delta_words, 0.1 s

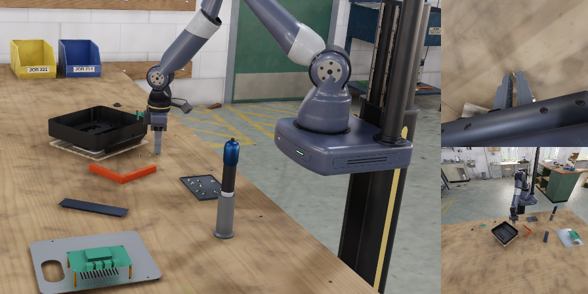R -141 643 1760, 0 100 0, 10 0 -100, 10. Base. Camera 664, 3 33 94, 100 -8 0

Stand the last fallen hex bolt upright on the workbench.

R left 1 down 2 open 1 B500500500
